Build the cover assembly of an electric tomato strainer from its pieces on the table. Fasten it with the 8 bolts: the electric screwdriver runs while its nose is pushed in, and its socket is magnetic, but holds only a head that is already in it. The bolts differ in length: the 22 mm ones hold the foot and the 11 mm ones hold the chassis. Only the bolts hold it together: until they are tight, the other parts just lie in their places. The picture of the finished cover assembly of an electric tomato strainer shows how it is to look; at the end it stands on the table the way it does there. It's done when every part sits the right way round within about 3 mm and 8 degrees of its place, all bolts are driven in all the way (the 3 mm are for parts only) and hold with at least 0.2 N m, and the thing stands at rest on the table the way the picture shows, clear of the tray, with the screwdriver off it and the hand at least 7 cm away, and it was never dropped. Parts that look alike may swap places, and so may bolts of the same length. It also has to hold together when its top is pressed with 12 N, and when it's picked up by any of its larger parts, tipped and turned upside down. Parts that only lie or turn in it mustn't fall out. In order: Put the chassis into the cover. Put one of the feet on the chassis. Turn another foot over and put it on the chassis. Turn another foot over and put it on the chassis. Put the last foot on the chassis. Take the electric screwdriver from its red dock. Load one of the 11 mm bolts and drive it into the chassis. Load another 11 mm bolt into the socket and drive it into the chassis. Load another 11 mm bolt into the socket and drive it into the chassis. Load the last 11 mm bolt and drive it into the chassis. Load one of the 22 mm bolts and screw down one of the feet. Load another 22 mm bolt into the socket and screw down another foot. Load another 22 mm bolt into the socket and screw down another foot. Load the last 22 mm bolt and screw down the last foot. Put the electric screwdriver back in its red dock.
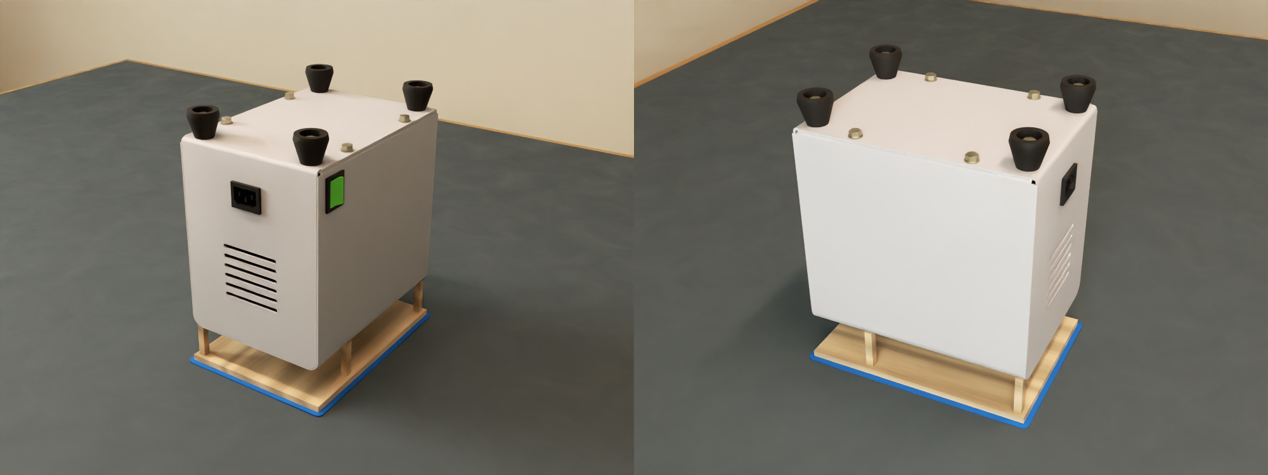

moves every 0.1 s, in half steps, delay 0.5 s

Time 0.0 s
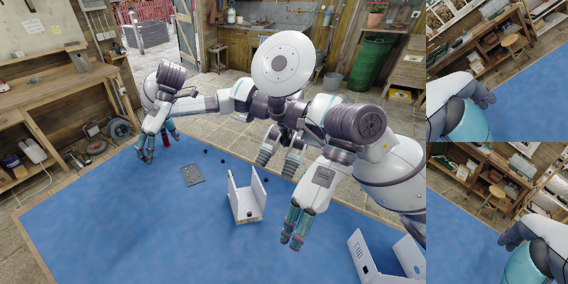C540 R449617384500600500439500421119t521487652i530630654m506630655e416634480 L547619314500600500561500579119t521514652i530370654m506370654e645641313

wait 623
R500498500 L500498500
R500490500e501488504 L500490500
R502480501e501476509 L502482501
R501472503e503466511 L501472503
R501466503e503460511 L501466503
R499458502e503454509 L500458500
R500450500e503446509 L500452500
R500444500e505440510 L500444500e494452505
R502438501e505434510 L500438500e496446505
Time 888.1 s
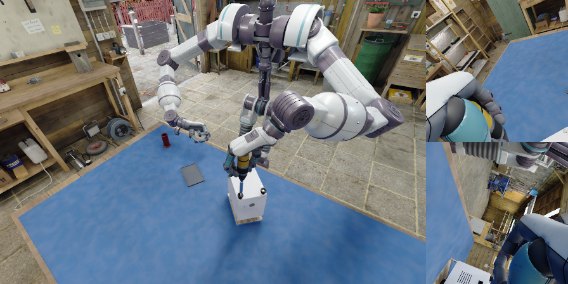C540 R478675461534520408594495534000t525550633i528565634m509555581e420607598 L517626363496600498598504519026t522467653i533424654m509418654e646609402

L501504503
L500498500t501471491
hold
hold
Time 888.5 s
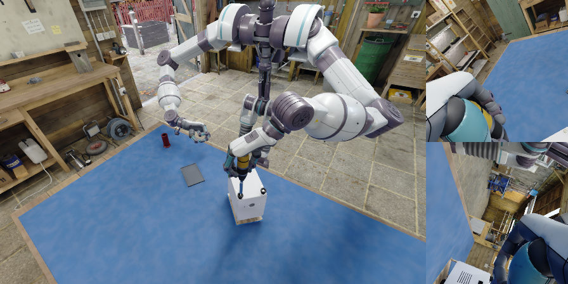C540 R478675461534520408594495534000t525550633i528565634m509555581e420607598 L517627363496600498598504519026t522467653i533424654m509418654e646609402

hold
hold
hold
hold
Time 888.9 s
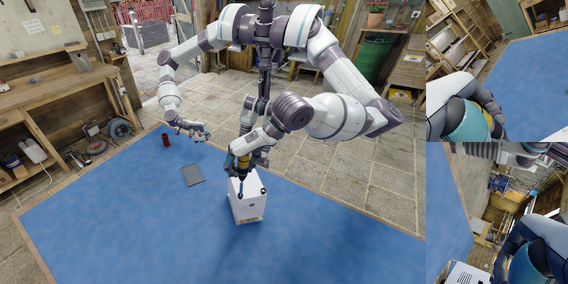C540 R478675461534520408594495534000t525550633i528565634m509555581e420607598 L517627363496600498598504519026t522467653i533424654m509418654e646609402

hold
hold
hold
hold
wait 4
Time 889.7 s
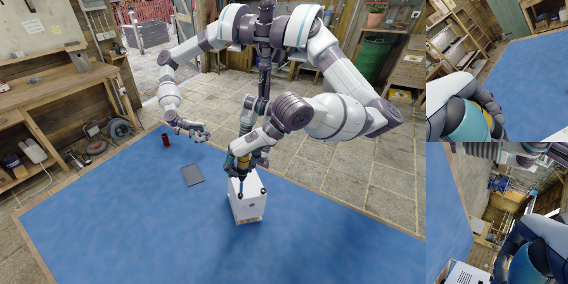C540 R478675461534520408594495534000t525550633i528565634m509555581e420607598 L517627363496600498598504519026t522467653i533424654m509418654e646609402

hold
hold
hold
hold
hold
hold
Lm499519492
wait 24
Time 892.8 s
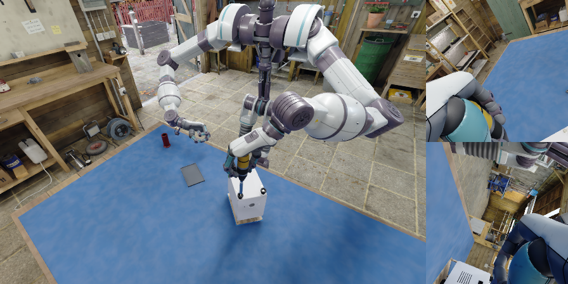C540 R478675461534520408594495534000t525550633i528565634m509555581e420607598 L517627363496600498598504519026t522467653i533424654m509418654e646609402

L499496502
L499494502
L499494502
L500496506
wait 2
L500500500
L500502500
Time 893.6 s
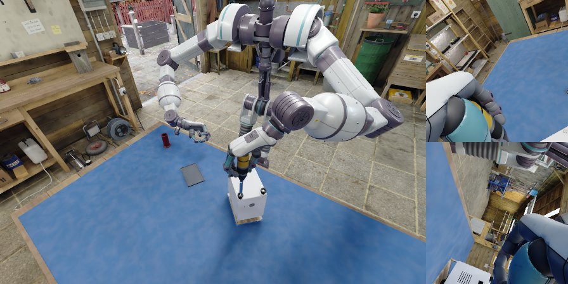C540 R478675461534520408594495534000t525550633i528565634m509555581e420607598 L517627363496600498598504519026t522467653i533424654m509418654e646609402

L500504500
L500502500
L500502500
L500502500
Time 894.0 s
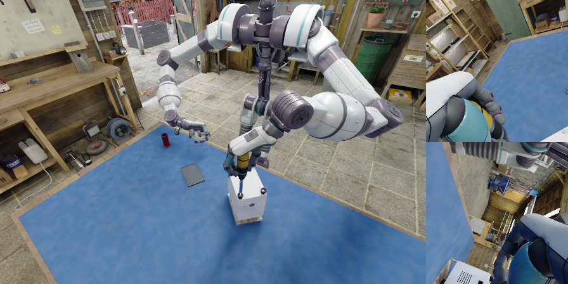C540 R478675461534520408594495534000t525550633i528565634m509555581e420607598 L517627364496600498598504519026t522467653i533424654m509418654e646609402

L500504500
L501502503
L503502503
L503502503
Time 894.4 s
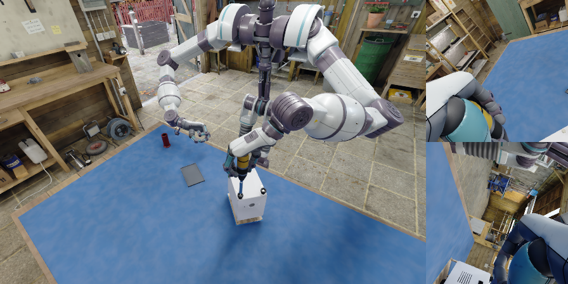C540 R478675461534520408594495534000t525550633i528565634m509555581e420607598 L517628364496600498598504519026t522467653i533424654m509418654e647610403

L501504503
L500504500
L500504500
L499502502
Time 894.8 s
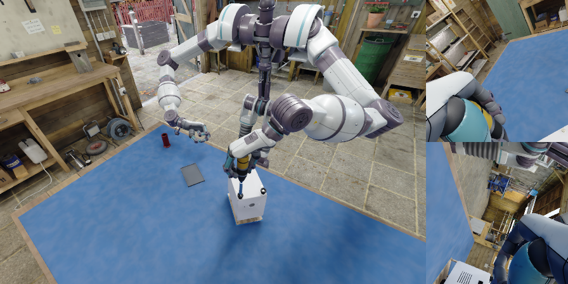C540 R478675461534520408594495534000t525550633i528565634m509555581e420607598 L517629364496600498598504519026t522467653i533424654m509418654e647610403

L501502503
L501502503
hold
L500498500
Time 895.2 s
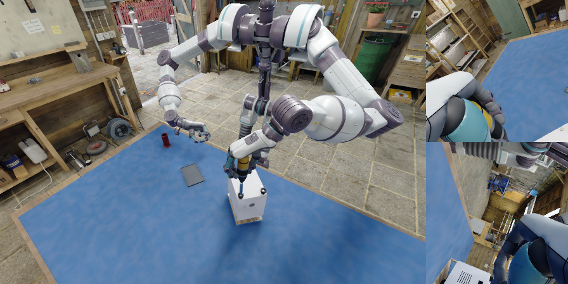C540 R478675461534520408594495534000t525550633i528565634m509555581e420607598 L518630364496600498598504519026t522467653i533424654m509418654e647610403

hold
hold
hold
hold
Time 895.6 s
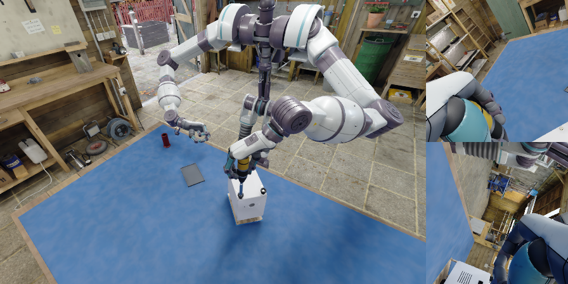C540 R478675461534520408594495534000t525550633i528565634m509555581e420607598 L518631364496600498598504519026t522467653i533424654m509418654e648611404

hold
hold
hold
hold
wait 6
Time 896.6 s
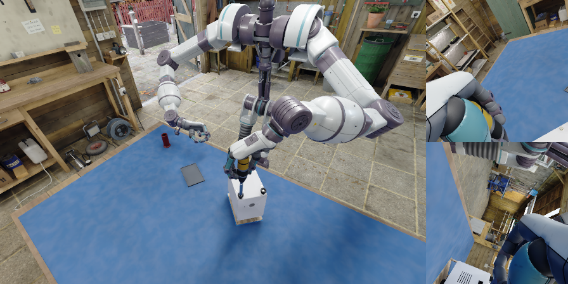C540 R478675461534520408594495534000t525550633i528565634m509555581e420607598 L518631364496600498598504519026t522467653i533424654m509418654e648611404

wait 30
L499502502
L499504502
L500506500
L500508500
hold
L501506498t501471490
L501506498
Lt501470490
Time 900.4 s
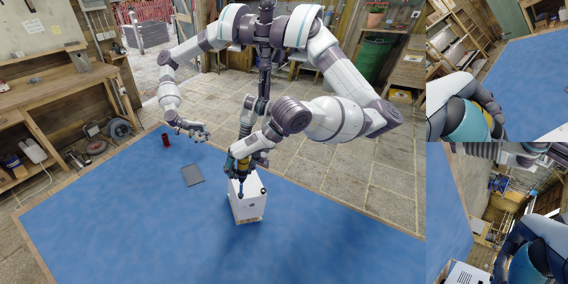C540 R478675461534520408594495534000t525550633i528565634m509555581e420607598 L518631364496600498598504519026t522467653i533424654m509418654e648611404

L500506500t501469489i499508497m499520492
Li499509497
hold
Lt501468488
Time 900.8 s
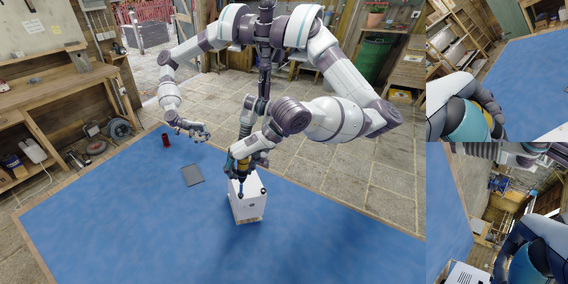C540 R478675461534520408594495534000t525550633i528565634m509555581e420607598 L518631364496600498598504519025t522467653i533424654m509418654e648611404

Li498509497m499521491e499510504
L500506500
Lt501467488
hold
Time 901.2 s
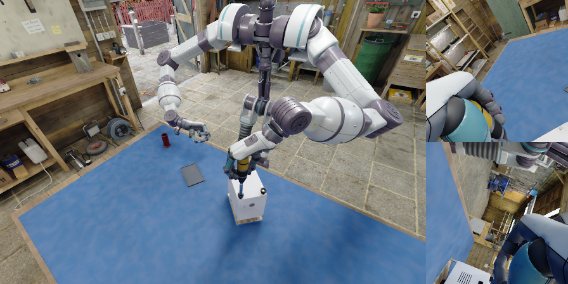C540 R478675461534520408594495534000t525550633i528565634m509555581e420607598 L518632364496600498598504519025t522466653i534424654m509418654e648611404

L500506500
hold
L501506498
L501506498t501467489
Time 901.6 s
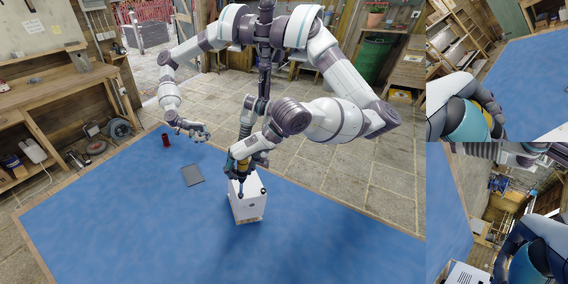C540 R478675461534520408594495534000t525550633i528565634m509555581e420607598 L517632364496600498598505519025t522466653i534424654m509418654e647612404

hold
L502508501t501468489
hold
Li498508497
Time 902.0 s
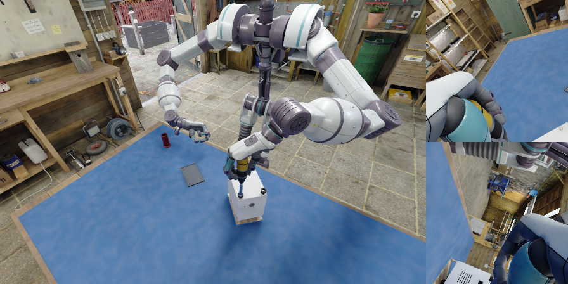C540 R478675461534520408594495534000t525550633i528565634m509555581e420607598 L517632364496600498598505519025t522466653i534424654m509418654e647612404

Lm499520492
hold
L500506500
L500508500i498509497m499521491
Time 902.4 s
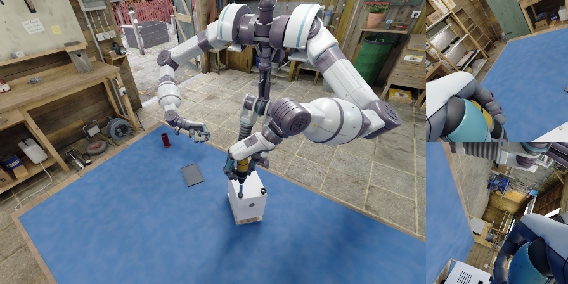C540 R478675461534520408594495534000t525550633i528565634m509555581e420607598 L517632364496600498598504519025t522466653i534424654m509418654e647612404

Lt501467488
hold
hold
Lt501466488i498510497
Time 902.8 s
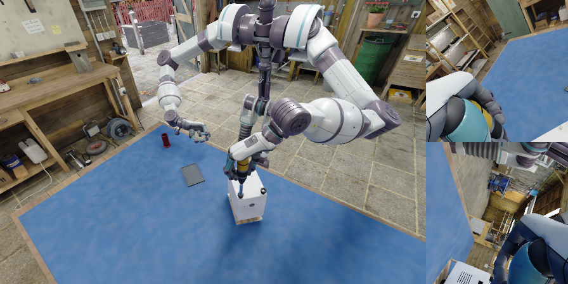C540 R478675461534520408594495534000t525550633i528565634m509555581e420607598 L518632364496600498598505519025t522466653i534424654m509418654e647612404

L500508500
hold
hold
Lt501467488
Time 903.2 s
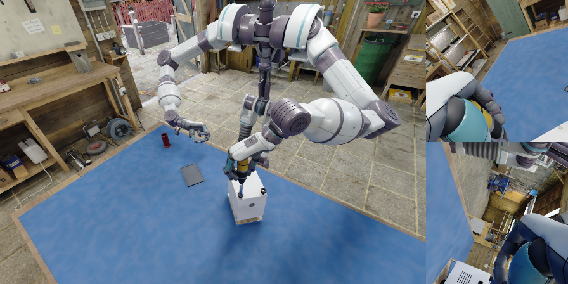C540 R478675461534520408594495534000t525550633i528565634m509555581e420607598 L518633364496600498598504519025t522466653i533424654m509418654e647613404

hold
L501508498
Li499509497
hold
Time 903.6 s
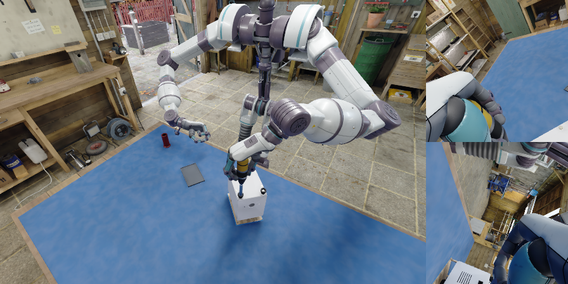C540 R478675461534520408594495534000t525550633i528565634m509555581e420607598 L517633364496600498598504519025t522466653i533424654m509418654e647613404

hold
hold
L500508500
hold
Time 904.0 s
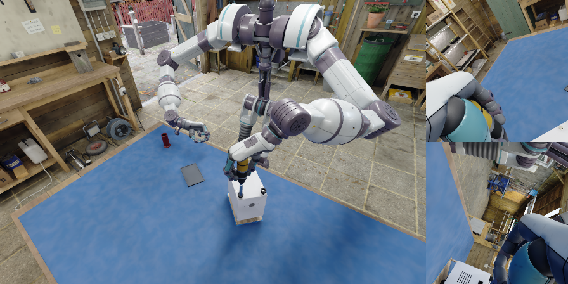C540 R478675461534520408594495534000t525550633i528565634m509555581e420607598 L517633364496600498598504519025t522466653i533424654m509418654e647613404

hold
hold
Lt496467489i498511497
L501508503t493466488i498513496
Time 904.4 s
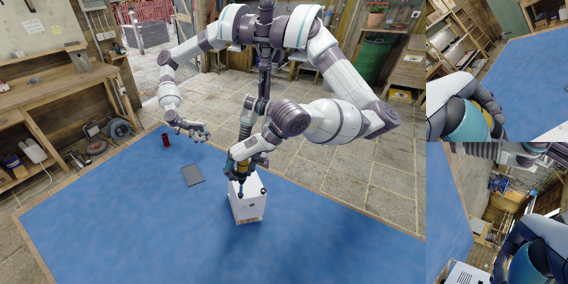C540 R478675461534520408594495534000t525550633i528565634m509555581e420607598 L517633364496600498598504519025t522466653i534424654m509418654e647613404

Li498512496m499522491
Lt498466488i498510497m499521491
Lt499467488i498509497
hold
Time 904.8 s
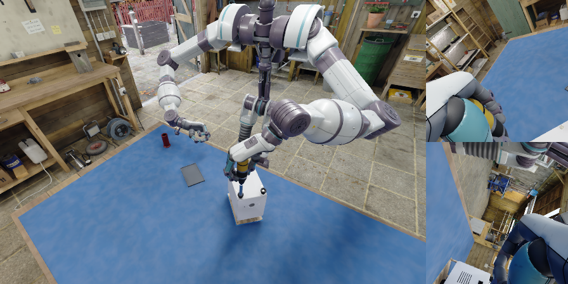C540 R478675461534520408594495534000t525550633i528565634m509555581e420607598 L517633364496600498598504520024t527466652i534423654m508419653e647613404

L500508500t500468489
L500508500i498508498m500521492
hold
hold
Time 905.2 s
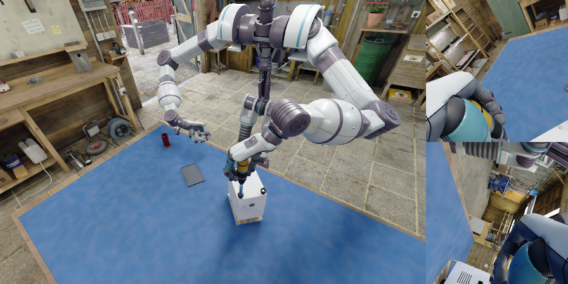C540 R478675462534520408594495534000t525550633i528565634m509555581e420607598 L518633364496600498598504519025t522466653i534425654m508418654e647613404

Lt499469489i498509497
Lt499470490i498508497m499521492
Lm499520492
hold
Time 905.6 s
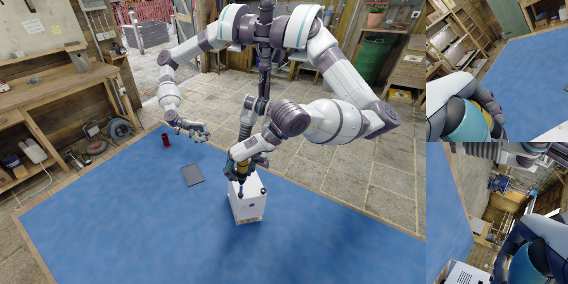C540 R478675461534520408594495534000t525550633i528565634m509555581e420607598 L517633364496600498598504519025t522466653i534424654m508418654e647613405

hold
Lm500521492
Lt501469489m500521491
L500504500i499509497
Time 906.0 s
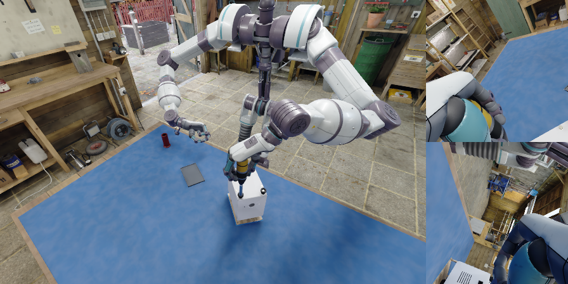C540 R478675461534520408594495534000t525550633i528565634m509555581e420607598 L517633364496600498598505519025t521466653i533424654m508417654e647613405

L500494500
L502482501t501468489m499522491
L503470499
L501454498
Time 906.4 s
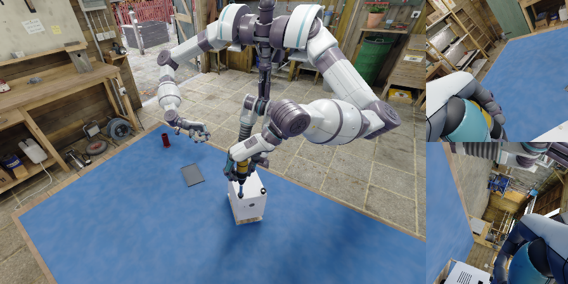C540 R478675461534520408594495534000t525550633i528565634m509555581e420607598 L517633364496600498598505519025t521466653i533424654m508417654e647613405

L497450501
L497468503t501469490i498508498m500521491
L497484501t501470490
hold
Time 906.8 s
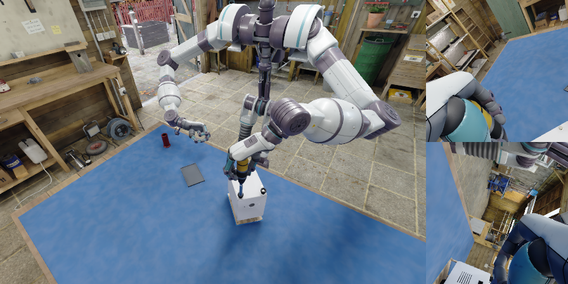C540 R478675461534520408594495534000t525550633i528565634m509555581e420607598 L518632364496600498598504519025t521466653i534425654m509417654e647612404

Lt501471490i498507497
Lt501471491m499520492
Lt501472491i499506498
hold
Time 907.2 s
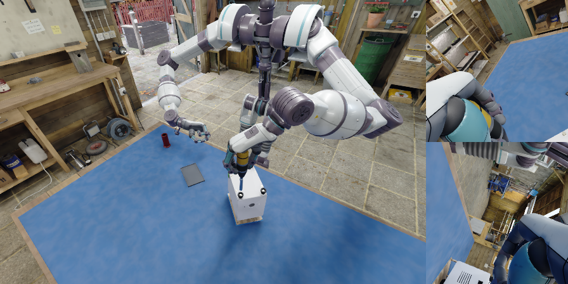C540 R478675461534520408594495534000t525550633i528565634m509555581e420607598 L517623364496600498598504519025t521466653i534425654m509417654e645609402

Lt501470490i499507498
hold
hold
Lm498521491
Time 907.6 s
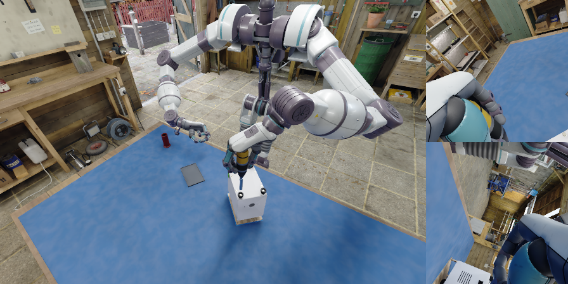C540 R478675461534520408594495534000t525550633i528565634m509555581e420607598 L517623364496600498598504519025t521466653i533424654m509417654e645609402

Lt502471491
hold
hold
Lm500521491
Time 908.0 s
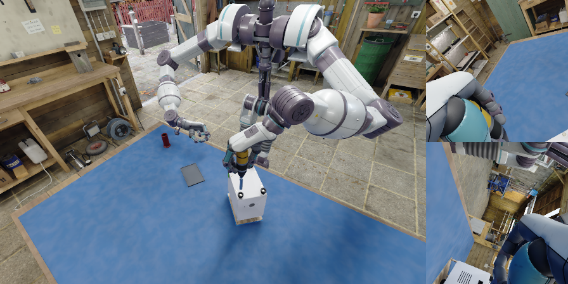C540 R478675461534520408594495534000t525550633i528565634m509555581e420607598 L517623364496600498598504519025t521466653i534424654m510417655e645609402

hold
Lt501472491
hold
Li498507498m499520491
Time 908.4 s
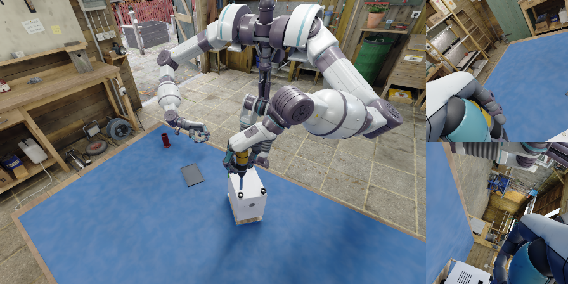C540 R478675461534520408594495534000t525550633i528565634m509555581e420607598 L517623364496600498598504519025t522466653i534424654m508417655e645609402

hold
hold
Lt501473491
hold
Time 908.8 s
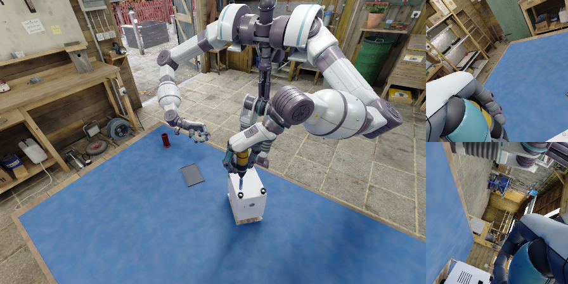C540 R478675461534520408594495534000t525550633i528565634m509555581e420607598 L517623364496600498598504519025t522466653i534424654m509417655e645609402

Lt501472491
Lm499521491
hold
hold
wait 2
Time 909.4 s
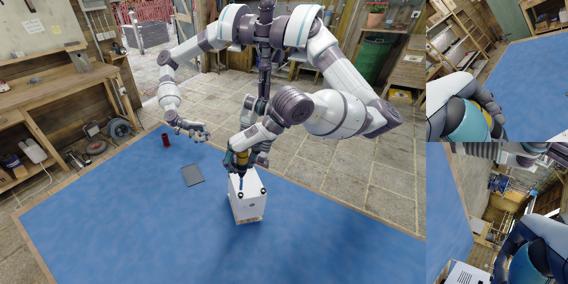C540 R478675461534520408594495534000t525550633i528565634m509555581e420607598 L517623364496600498598504519025t522466653i534424654m509417654e645609402

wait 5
Li498508497
hold
hold
Lt501471490m500521491
Lt501470490i499509497
hold
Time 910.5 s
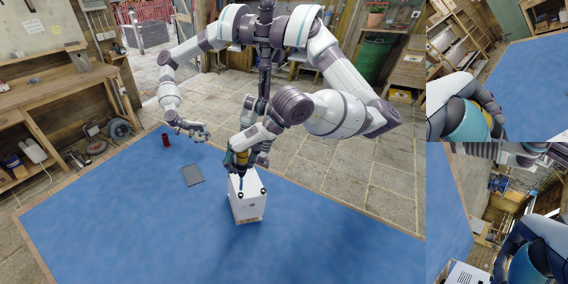C540 R478675461534520408594495534000t525550633i528565634m509555581e420607598 L517623364496600498598504519025t522466653i534424654m508417654e645609402

Lt501469489
hold
Lt501470490
hold
